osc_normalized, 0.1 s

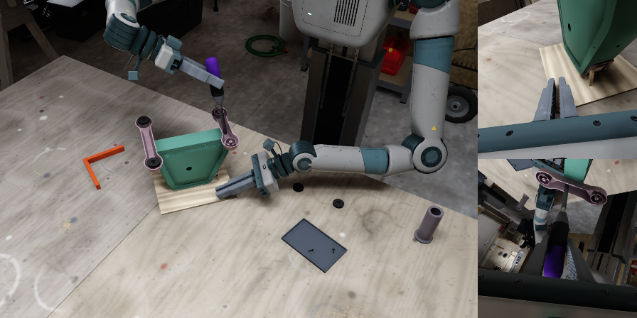R 496 -141 335, -46 71 -53, -70 -66 -28, 34. L 584 -79 22, 56 -69 -46, -78 -63 0, 8. Base. Camera 1266 411 976, -61 -38 -70, -53 85 0

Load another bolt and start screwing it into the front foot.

[0.006, 0.002, 0.016, -0.018, 0.017, 0.001, 0.63, 0.000, -0.002, 0.000, 0.000, 0.000, 0.000, 0.86, 0.000, 0.000, 0.000]
